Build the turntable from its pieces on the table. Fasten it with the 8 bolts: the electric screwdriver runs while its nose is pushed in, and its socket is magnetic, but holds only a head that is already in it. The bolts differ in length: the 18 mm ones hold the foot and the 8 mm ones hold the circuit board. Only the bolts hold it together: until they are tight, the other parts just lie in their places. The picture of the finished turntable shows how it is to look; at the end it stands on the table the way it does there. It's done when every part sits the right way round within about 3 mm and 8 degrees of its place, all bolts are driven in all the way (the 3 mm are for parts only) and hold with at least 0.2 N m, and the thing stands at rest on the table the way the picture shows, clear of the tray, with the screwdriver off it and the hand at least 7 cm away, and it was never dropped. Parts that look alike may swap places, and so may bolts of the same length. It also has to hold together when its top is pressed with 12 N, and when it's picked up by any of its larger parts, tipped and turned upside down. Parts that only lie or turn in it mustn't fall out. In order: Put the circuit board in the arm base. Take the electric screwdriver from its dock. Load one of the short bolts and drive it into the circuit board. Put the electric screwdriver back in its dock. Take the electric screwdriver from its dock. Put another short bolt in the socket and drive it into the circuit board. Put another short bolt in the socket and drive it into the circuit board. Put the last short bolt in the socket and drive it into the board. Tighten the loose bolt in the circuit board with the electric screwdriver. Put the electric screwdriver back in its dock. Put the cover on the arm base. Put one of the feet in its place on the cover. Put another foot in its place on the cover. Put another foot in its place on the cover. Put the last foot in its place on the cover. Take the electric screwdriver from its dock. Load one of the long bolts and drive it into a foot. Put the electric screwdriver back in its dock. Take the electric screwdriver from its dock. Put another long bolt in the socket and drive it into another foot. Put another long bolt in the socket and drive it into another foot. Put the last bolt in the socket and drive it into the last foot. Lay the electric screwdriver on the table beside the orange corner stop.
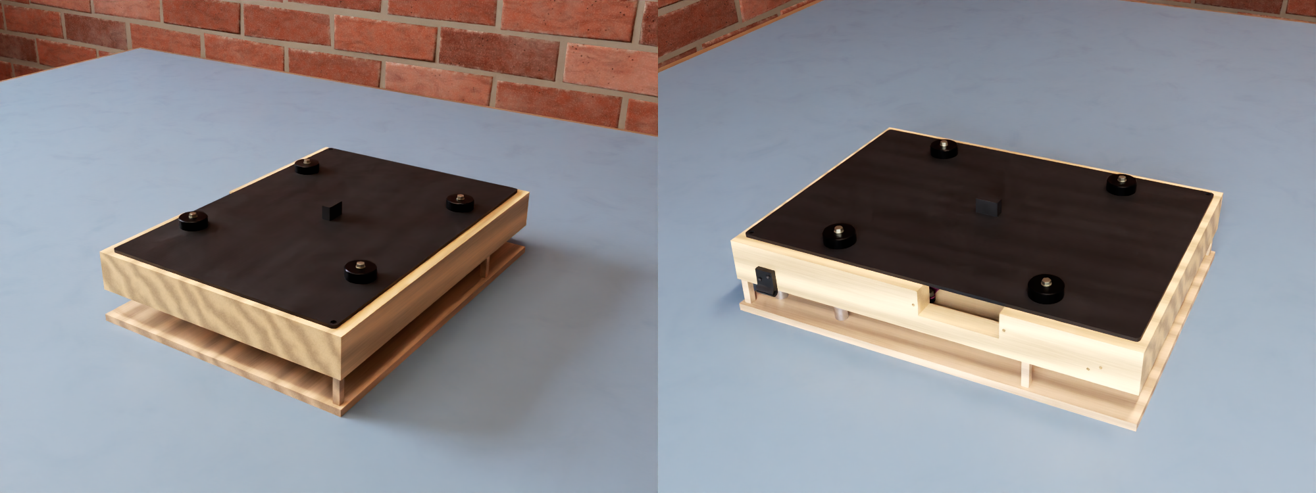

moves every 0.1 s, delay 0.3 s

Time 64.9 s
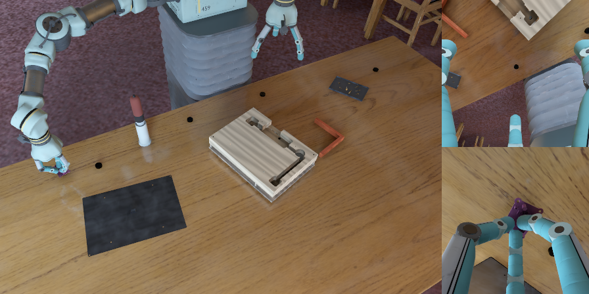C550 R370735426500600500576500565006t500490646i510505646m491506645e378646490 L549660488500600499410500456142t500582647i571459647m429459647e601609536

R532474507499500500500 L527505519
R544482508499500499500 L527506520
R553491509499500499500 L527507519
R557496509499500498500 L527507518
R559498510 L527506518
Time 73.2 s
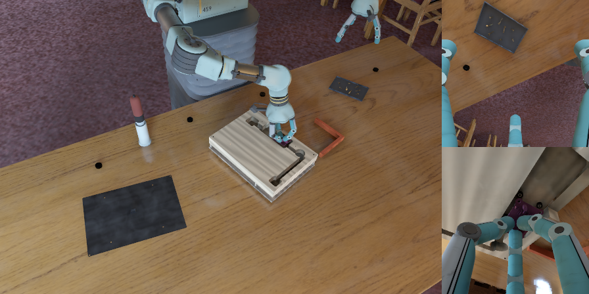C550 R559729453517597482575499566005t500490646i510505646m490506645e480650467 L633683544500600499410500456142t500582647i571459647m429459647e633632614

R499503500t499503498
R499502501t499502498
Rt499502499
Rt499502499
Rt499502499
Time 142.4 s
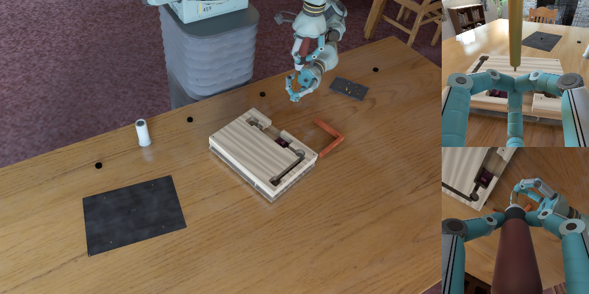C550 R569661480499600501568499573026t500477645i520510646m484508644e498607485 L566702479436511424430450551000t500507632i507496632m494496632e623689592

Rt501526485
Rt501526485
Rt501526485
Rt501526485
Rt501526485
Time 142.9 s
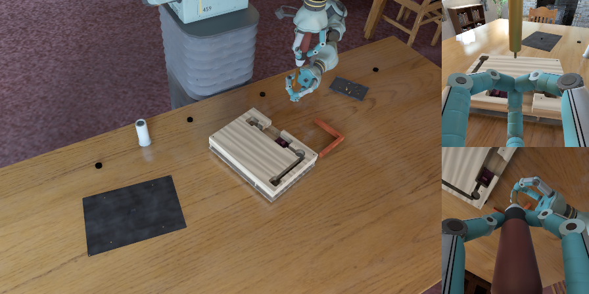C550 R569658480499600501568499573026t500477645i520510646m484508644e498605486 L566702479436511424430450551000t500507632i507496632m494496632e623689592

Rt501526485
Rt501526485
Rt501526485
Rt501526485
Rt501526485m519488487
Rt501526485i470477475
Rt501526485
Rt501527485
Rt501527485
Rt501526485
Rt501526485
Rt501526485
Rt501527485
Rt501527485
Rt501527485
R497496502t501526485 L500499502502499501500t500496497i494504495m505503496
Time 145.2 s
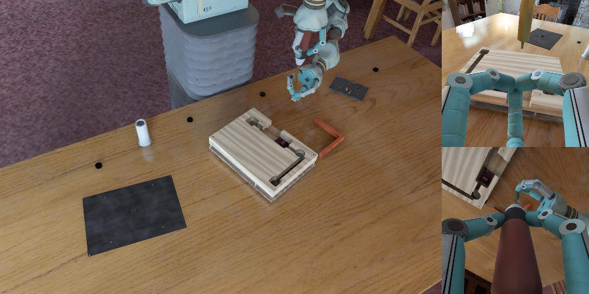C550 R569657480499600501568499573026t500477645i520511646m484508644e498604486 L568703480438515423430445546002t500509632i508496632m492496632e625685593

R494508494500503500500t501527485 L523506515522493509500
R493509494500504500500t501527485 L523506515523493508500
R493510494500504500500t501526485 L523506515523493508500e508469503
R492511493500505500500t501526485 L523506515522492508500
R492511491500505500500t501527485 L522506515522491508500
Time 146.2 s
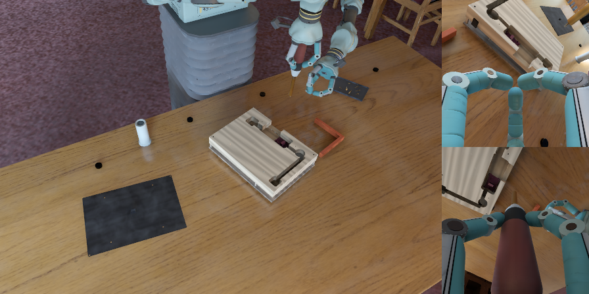C550 R565665474499600502575500566026t500477645i520511646m484508644e494609481 L588710492445547430445417488008t500512632i510494632m490494632e633660598

R491514490500505500500t501527485 L522506515520486506500
R491514489500505500500t501527485 L522506515520486506500
R492514490500505500500t501526485 L521506515520486506500
R492515490500506500500t501526485 L521506514520486505500e501486496
R492514490500506500500t501527485 L521506514519485505500
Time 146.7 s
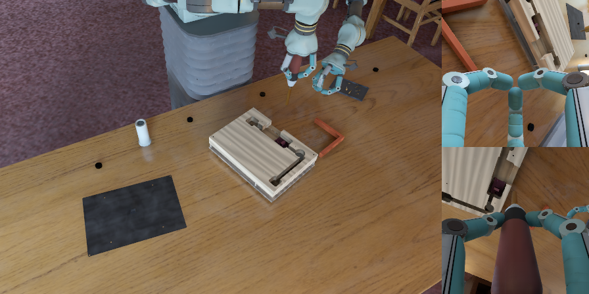C550 R563670470499600501580500560026t500477645i520511646m484508644e492612478 L596713497451560436457420458008t500512632i510494632m490494632e635653600

R491513490500506500500t501527485 L521506513519484504500
R492512490500505499500t501527485 L521507514518483504500
R492511491500505499500t501526485m520488487 L522507514518483503500
R492511492500505500500t501526485 L521507515517482502500
R492511493500505500500t501527485 L521506515517482502500
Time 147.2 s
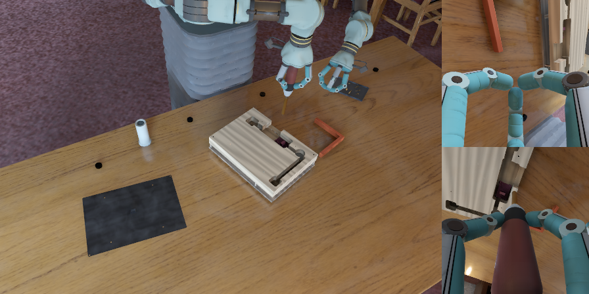C550 R560678465499600502585500553026t500477645i520511646m484508644e489616474 L607717503459573446476434429008t500512632i510494632m490494632e635647601

R493511493499504500500t501527485 L521506515517481501500
R493510493499504500500t501527485 L521505514517481501500
R493509494500504500500t501527485 L521505514516481501500
R493508494500504500500t501527485 L521505514516481501500
R494508494500504500500t501527485 L521506514515480501500
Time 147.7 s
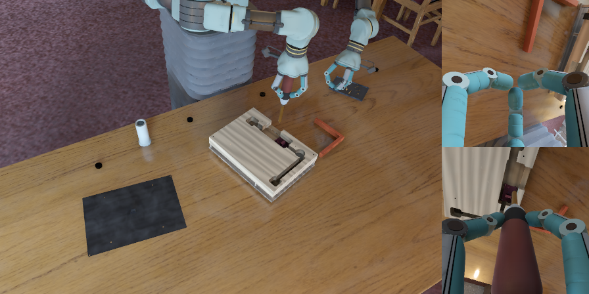C550 R558683461500600502588500547026t500477645i520511646m484508644e487620472 L617721509468584456499453412008t500512632i510494632m490494632e635644601

R494507494500504500500t501527485 L521507514515480500500e500493488
R494507494500503500500t501526485e500511498 L522508514514479499500
R494506495500503500500t501527485 L522508514514479498500e500494488
R495507496500503500500t501527485 L521509514513479497500
R495505496t501527485 L521506514513479497500
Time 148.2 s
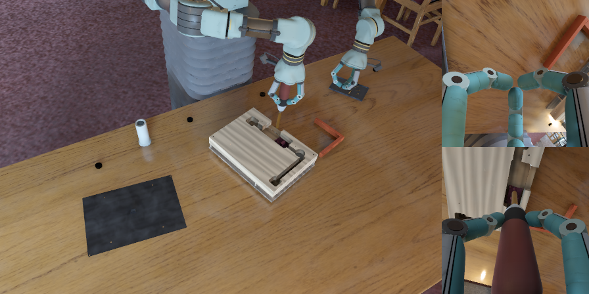C550 R556688458499600501591500542026t500477645i520511646m484508644e485623471 L626725515476592468525474407008t500512632i510494632m490494632e635642599

R496505496500502499500t501527485 L521506514512479496500
R496506497t501527485 L521506515512478496500
R497505499500501500500t501527485 L521506514511478495500
R498504500t501527485 L520505514511479495500
R498504501t501527485 L519505512510480495500e499504488
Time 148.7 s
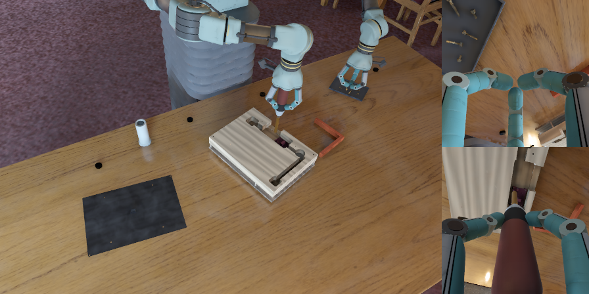C550 R554691456500600501592500539026t500477645i520511646m484508644e484625469 L636728521487597480551489415008t500512632i510494632m490494632e635640597

R498503501t501527485 L518504512510482496500
R498503501t501527485 L515504510508484497500
R498500501t501527485 L512502509507487497500
R498500501t501527485 L508501506505490498500
R498501501t501527485 L506501505504493498500
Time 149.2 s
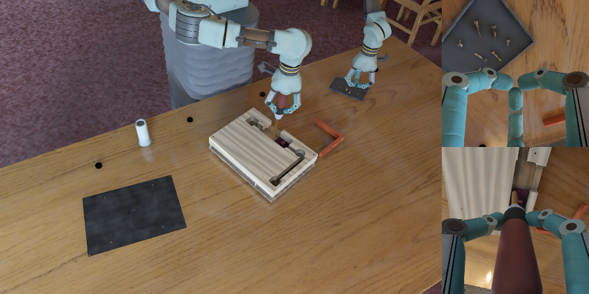C550 R554694455499600502592500538026t500477645i520511646m484508644e484628469 L645732526497600492573497432008t500512632i510494632m490494632e635640594

Rt501527485 L503500503503495499500
Rt501527485
Rt501527485
Rt501527485
R498498501t501527485 L499498501
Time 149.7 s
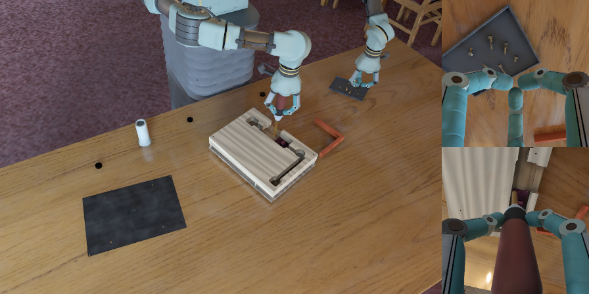C550 R554695455499600502593500538026t500477645i520511646m484508644e484629469 L649733529500600500582500443008t500512632i510494632m490494632e635641591

Rt501527485
Rt501527485
Rt501527485
Rt501527485
Rt501527485
Rt501527485
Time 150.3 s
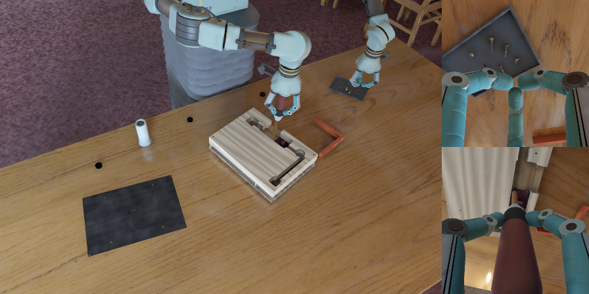C550 R554695455499600502592500538026t500477645i520511646m484508644e484629469 L650733529500600500583500444008t500512632i510494632m490494632e635641591

Rt501527485
Rt501527485
Rt501527485
Rt501527485
Rt501527485
Rt501527485
Rt501527485
Rt501527485
Rt501527485
Rt501527485
Rt501527485
Rt501527485
Rt501527485i470477476
Rt501527485
Rt501527485
Rt501527485
Rt501527485
Rt501527485
Rt501527485
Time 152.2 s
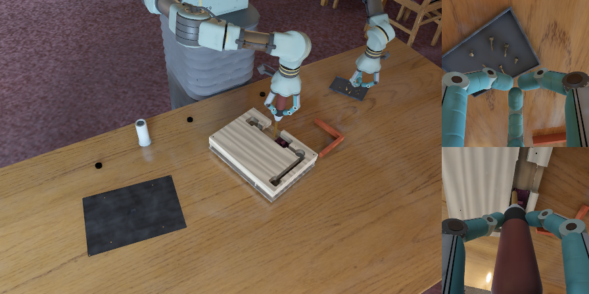C550 R554695455499600502592500538026t500477645i520511646m484508644e484629469 L650733529500600500583500444008t500512632i510494632m490494632e635641591

Rt501527485
Rt501527485
Rt501527485
Rt501527485
Rt501527485
Rt501527485
Rt501527485
Rt501527485
R499499501t501527485
R500501502t501527485
R500503503t501527485
R500505504t501527485m520488486
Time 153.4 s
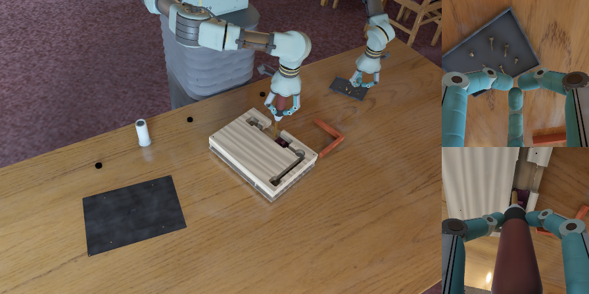C550 R554695455499600502592500538026t500477645i520511646m484508644e484629469 L650733529500600500583500444008t500512632i510494632m490494632e635641591

R500505503500500499500t501527485
R500505503t501527485
R499505502t501527485
R499505502t501527485
R498505501t501527485
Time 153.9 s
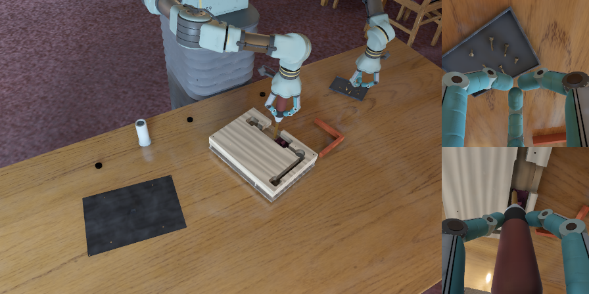C550 R555697456500600501592500538026t500477645i520511646m484508644e485630469 L650733529500600500583500444008t500512632i510494632m490494632e635641591

R498504501t501527485
R497503501t501527485
R497503501t501527485
R497502500t501527485
R498502500t501527485
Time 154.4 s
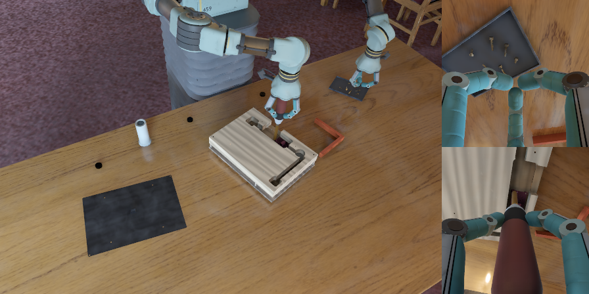C550 R555700456500600502592499538026t500477645i520511646m484508644e485632469 L650733529500600500583500444008t500512632i510494632m490494632e635641591

R499502500t501527485
R499502501t501527485
R499502501t501527485
R498498501t501526485
Rt501526485
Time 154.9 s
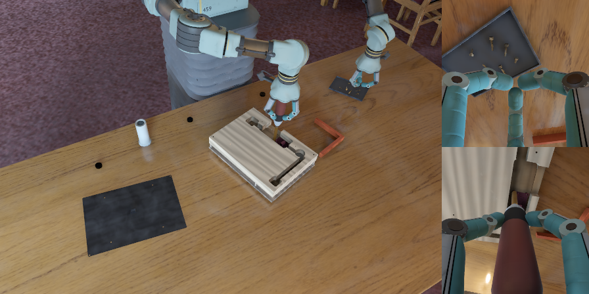C550 R555702456500600502592499538026t500477645i520511646m484508644e484634468 L650733529500600500583500444008t500512632i510494632m490494632e635641591

Rt501526485
Rt501527485
Rt501527485
Rt501526485
Rt501526485
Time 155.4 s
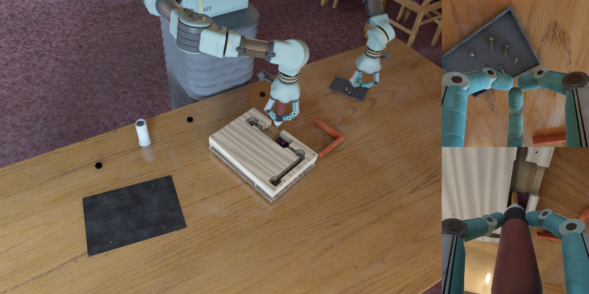C550 R555702456500600502592499538026t500477645i520511646m485508644e485634469 L650733529500600500583500444008t500512632i510494632m490494632e635641591

Rt501526485
Rt501527485
Rt501527485
Rt501526485
Rt501526485
Rt501526485
Rt501527485
Rt501527485
Rt501526485
Rt501526485
Rt501526485
Rt501527485
Rt501527485
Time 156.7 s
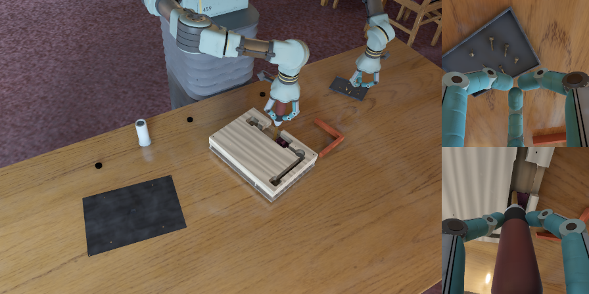C550 R555702456500600502592499538026t500478645i520511646m484508644e484634469 L650733529500600500583500444008t500512632i510494632m490494632e635641591

Rt501526485
Rt501526485
Rt501526485
Rt501527485
Rt501527485
Rt501526485
Rt501526485
Rt501526485
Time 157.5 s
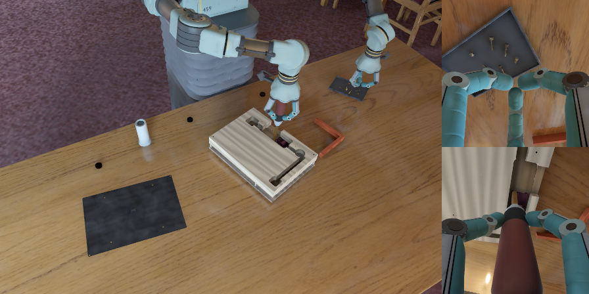C550 R555702456500600502592499538025t500478645i520511646m484508644e484634469 L650733529500600500583500444008t500512632i510494632m490494632e635641591

Rt501527485
Rt501527485
Rt501526485m521488486
Rt501526485
Rt501526485
Rt501527485
Rt501527485
Rt501526485
Rt501526485
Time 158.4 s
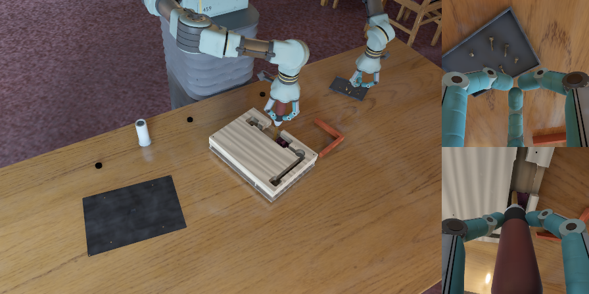C550 R555702456500600502592499538025t500478645i520511646m485508644e484634469 L650733529500600500583500444008t500512632i510494632m490494632e635641591

Rt501526485
hold
Rt501527485
R499498501t501527485
Rt501526485
R499499500t501526485
R499499500t501526485
Rt501526485
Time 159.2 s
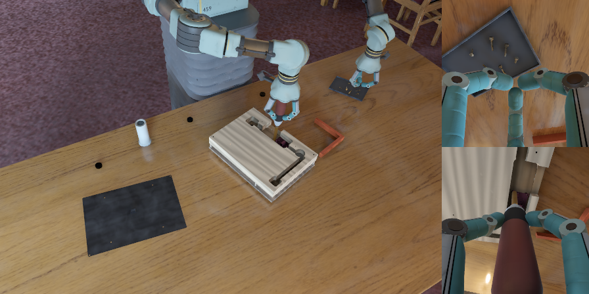C550 R555702456500600502592499538025t500478645i520511646m485508644e484634469 L650733529500600500583500444008t500512632i510494632m490494632e635641591

Rt501527485
Rt501526485
Rt501526485i470478476
R498498501t501526485
Rt501527485m520487486
Rt501526485
Rt501526485
Rt501526485
Rt501527485
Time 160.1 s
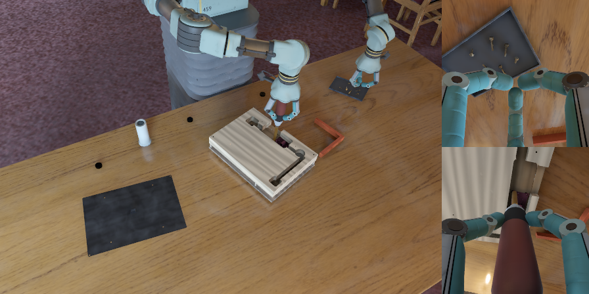C550 R555702456500600502592499538025t500478645i520511646m485508644e485634469 L650733529500600500583500444008t500512632i510494632m490494632e635641591

Rt501527485
Rt501526485
Rt501526485
Rt501526485
Rt501527485
Rt501527485
Rt501526485
Rt501526485
Rt501526485m521488486
Rt501527485
Rt501527485
Rt501527485
Rt501526485
Rt501526485
Rt501527485
Rt501527485
Rt501527485
Rt501526485
Rt501526485
Rt501527485
Rt501527485
Rt501527485
Rt501526485
Rt501526485
Rt501527485
Rt501527485
Rt501527485
Rt501526485m521487486
Rt501526485
Rt501527485
Rt501527485
Rt501526485
R499499501t501526485
Rt501527485
R499499500t501527485
Rt501526486
hold
Rt501526485
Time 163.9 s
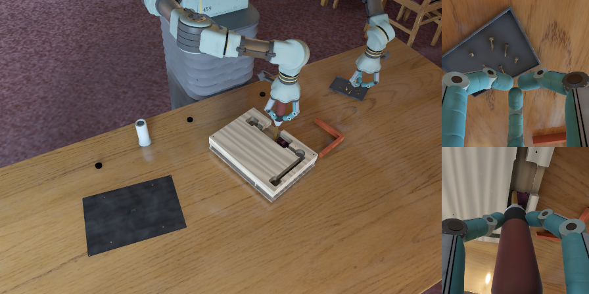C550 R555702456500600502592499538025t500478645i520511646m485508644e485634469 L650733529500600500583500444008t500512632i510494632m490494632e635641591

Rt501527485
Rt501527485
Rt501526485
Rt501526485
Rt501526485
Rt501527485
Rt501526485
Rt501526485
Rt501526485
Rt501527485
Rt501527485
Rt501526485
Rt501526485
Rt501526485
Rt501527485
Rt501526485
Rt501526485
Rt501526485
Rt501527485
Rt501527485
Rt501526485
Rt501526485
Rt501526485
Rt501527485
Rt501526485i470478477
Rt501526485
Rt501526485
Rt501527485
Rt501527485
Rt501526485
Rt501526485
Rt501526485
Rt501527485
Rt501527485
Rt501526485
Rt501526485
Rt501526485
Rt501527485
Rt501527485
Rt501526485
Rt501526485
Rt501526485
Rt501527485
Rt501527485
Rt501526485
Rt501526485
R499498500t501526485
Rt501527485
Rt501527485
R499499501t501526485
Rt501526485
Rt501526485
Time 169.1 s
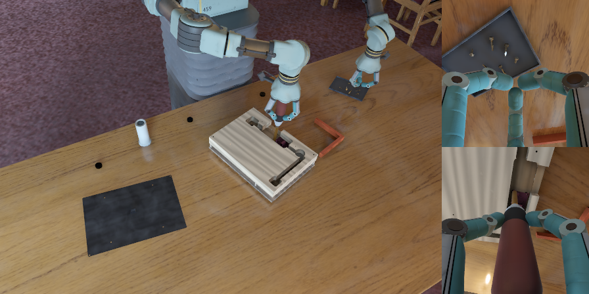C550 R555702455500600502592499538025t500478645i520511646m485508644e485634469 L650733529500600500583500444008t500512632i510494632m490494632e635641591

R498498501t501527485
Rt501526485
Rt501526485
Rt501527485
Rt501527485
Rt501527485
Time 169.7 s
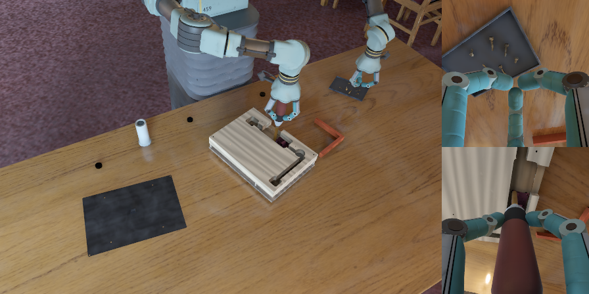C550 R555702455500600502592499538025t500478645i520511646m484508644e485634469 L650733529500600500583500444008t500512632i510494632m490494632e635641591

Rt501526485
Rt501526485
Rt501527485
Rt501527485
Rt501527485
Rt501526485
Rt501526485
Rt501527485
Rt501527485
Rt501527485
Rt501526485
Rt501526485
hold
Rt501527485
Rt501527485
hold
Rt501526485
Rt501526485
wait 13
R498499501
hold
R498499500
R497499500t501526485m522488485
R497499499t501526485
R497500499t501526485
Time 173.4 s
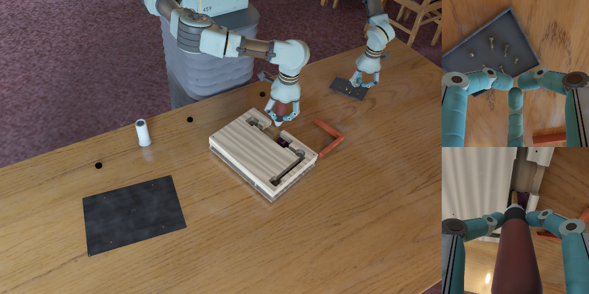C550 R555702455500600502592499538025t500478645i520511646m484508644e485634469 L650733529500600500583500444008t500512632i510494632m490494632e635641591

Rt501526485
R497499500t501526485
Rt501526485
Rt501526485
R498498501t501526485
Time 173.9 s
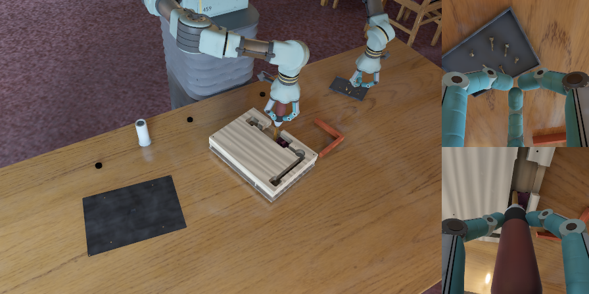C550 R555702455500600502592499538025t500478645i520511646m485508644e485634468 L650733529500600500583500444008t500512632i510494632m490494632e635641591

Rt501526485
R499499501t501526485
R499500501t501526485
Rt501526485m521487485
Rt501526485
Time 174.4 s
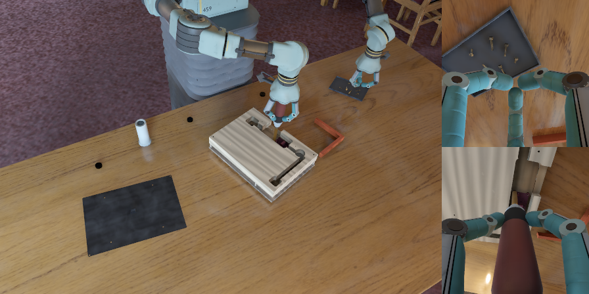C550 R554703455500600502592499538025t500478645i520511646m485508644e484634468 L650733529500600500583500444008t500512632i510494632m490494632e635641591

Rt501526485
Rt501526485
Rt501526485
Rt501526485
Rt501526485e504498502
Rt501526485
Rt501526485
Rt501526485
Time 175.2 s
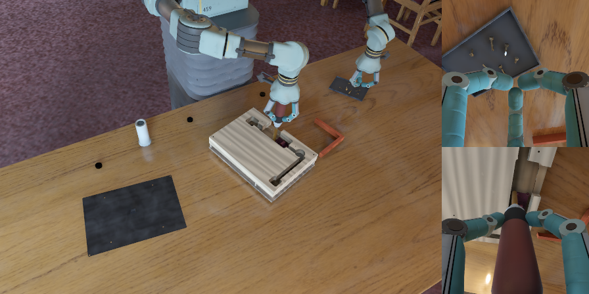C550 R554703455500600502592499538025t500478645i520511646m485508644e485634468 L650733529500600500583500444008t500512632i510494632m490494632e635641591

Rt501526485
Rt501526485
Rt501526485
Rt501526485
Rt501526485
Rt501526485
Rt501526485
Rt501526485
Rt501526485
Rt501526485
Rt501526485
Rt501526485
Rt501526485
Rt501526485
Rt501526485
Rt501526485
Rt501526485
Rt501526485
Rt501526485
Rt501526485
Rt501526485
Rt501526485
Rt501526485
Rt501526485
Rt501526485
Rt501526485
Rt501526485
Rt501526485
Rt501526485m522487485
Rt501526485
R498502501
R498504501
R498505501t501526486
Rt501525486
Rt501525486
Rt501526486
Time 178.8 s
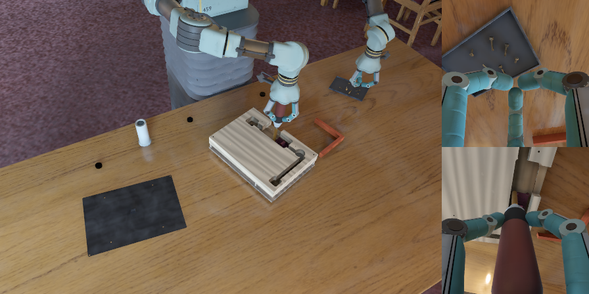C550 R554703455500600502592499538025t500478645i520511646m485508644e485633469 L650733529500600500583500444008t500512632i510494632m490494632e635641591

Rt501526485
Rt501526486
Rt501525486
Rt501525486
Rt501526486
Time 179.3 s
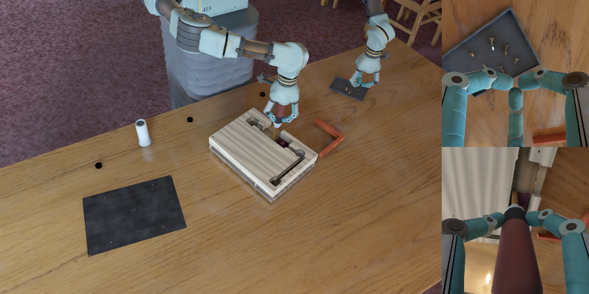C550 R554704455500600502592499538025t500478645i520511646m485508644e485634469 L650733529500600500583500444008t500512632i510494632m490494632e635641591

Rt501526485
Rt501526486
Rt501525486
Rt501525486
Rt501526486
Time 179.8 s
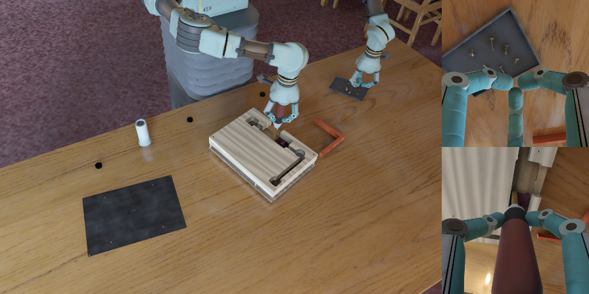C550 R554704455500600502592499538025t500478645i520511646m485508644e485634469 L650733529500600500583500444008t500512632i510494632m490494632e635641591

Rt501526485
Rt501526486
Rt501525486
Rt501525486
Rt501526486
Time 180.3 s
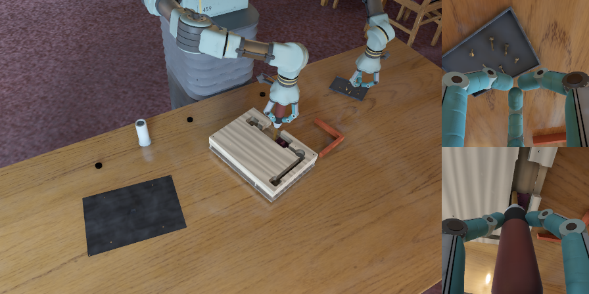C550 R554704455500600502592499538025t500478645i520511646m485508644e485634469 L650733529500600500583500444008t500512632i510494632m490494632e635641591

Rt501526485
Rt501526486
hold
Rt501526486
Rt501526486
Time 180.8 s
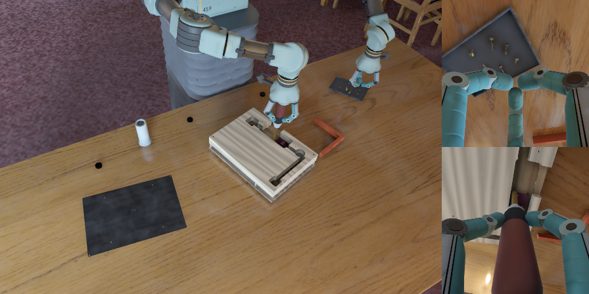C550 R554704455500600502592499538025t500478645i520511646m485508644e485634469 L650733529500600500583500444008t500512632i510494632m490494632e635641591

Rt501526486
Rt501526486
Rt501526486
Rt501526486
Rt501526486
Rt501526486
Rt501526486
Rt501526486
Rt501526486
Rt501526486
Rt501526486
Rt501526486
Rt501526486
Rt501526486
Rt501526486
Rt501526486
Rt501526486
Rt501526486
Rt501526486
Rt501526486
Rt501526486
Rt501526486
Rt501526486
Rt501526486
Rt501526486
Rt501526486
Rt501526486
Rt501526486
Rt501526486i470479477
Rt501526486
Rt501526486
Rt501526485
Rt501526485
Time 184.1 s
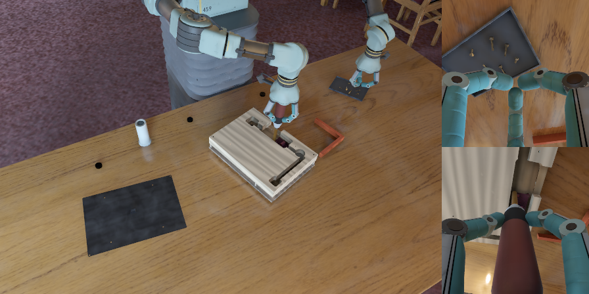C550 R554704455500600502592499538025t500478645i520511646m485508644e485634469 L650733529500600500583500444008t500512632i510494632m490494632e635641591

Rt501526485
Rt501526485
hold
Ri470478477
hold
hold
Rt501526486
Rt501526486
Rt501526486
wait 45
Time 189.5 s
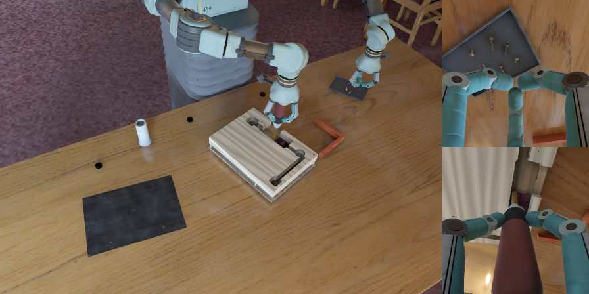C550 R554704455500600502592499538025t500478645i520511646m485508644e485634469 L650733529500600500583500444008t500512632i510494632m490494632e635641591

Rm522488485
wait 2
Rt501526485 L499499500
R499497501t501526485 L498506501500501500500
R499493501 L498515501500502500500
R499485500 L497523501500503500500
R498478500 L498526501500503500500
R498470501 L498523501
R498469502 L497519502499502499500
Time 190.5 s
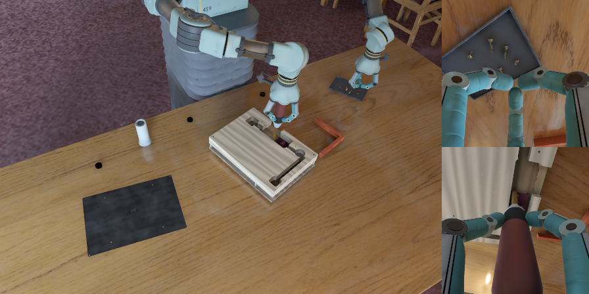C550 R554704455500600502592500538025t500478645i520511646m485508644e485634469 L649736529500600500582500443008t500512632i510494632m490494632e635642590

R498473502 L497514502
R499478501 L499511501
R499485501 L500506500500500500500
hold
hold
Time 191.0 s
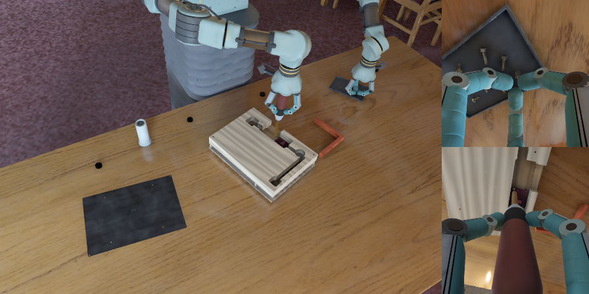C550 R554694455500600501592499538025t500478645i520511646m485508644e484628469 L649745529500600500580500440008t500512632i510494632m490494632e634647588

L498498501
hold
hold
Rm522487485
R498498500
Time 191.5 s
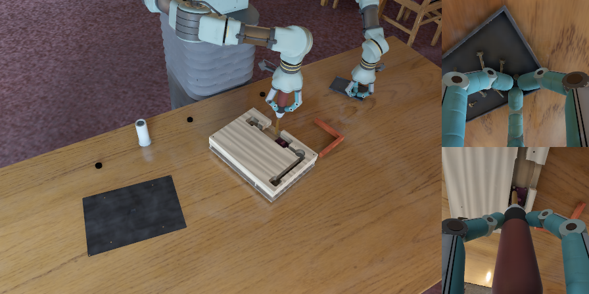C550 R555691455500600502592499538025t500478645i520511646m485508644e484626470 L649747529500600500580500440008t500512632i510494632m490494632e634648587

hold
hold
L498500501
L498501501
L499502501
L499502500
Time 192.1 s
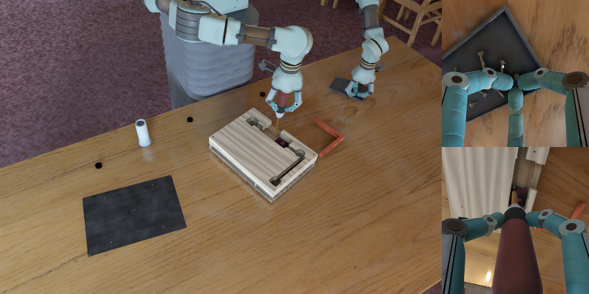C550 R555691455500600502592499538025t500478645i520511646m485508644e484626470 L649747529500600500580500440008t500512632i510494632m490494632e634648587

L499503501
L499502501t500496500i497502500m502501501
Lm503502501
L499501501t500496501i497502501
Lt500496501i497502501m503502501
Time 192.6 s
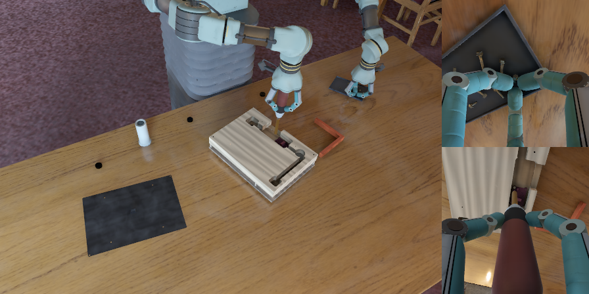C550 R554691455500600502592499538025t500478645i520511646m485508644e484626470 L649747529500600500580500440007t500512632i510494632m491494631e634648587

Lt500496501i497502501m503502501
Lt500500499i499501499m500501499
Lt500498498i497503497m503503497
Lt500498497i495503496m504503496
Lt500497498
